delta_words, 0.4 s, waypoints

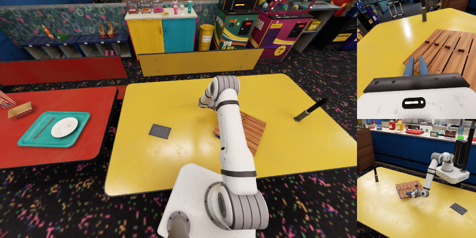R 389 708 603, 94 35 7, 4 8 -100, 13. Base. Head 22 55. Camera 785, 0 82 57, 100 0 0

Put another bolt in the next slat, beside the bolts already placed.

R left 139 up 25 near 39 tipaway 13 cw 7 tipleft 19 B500500500
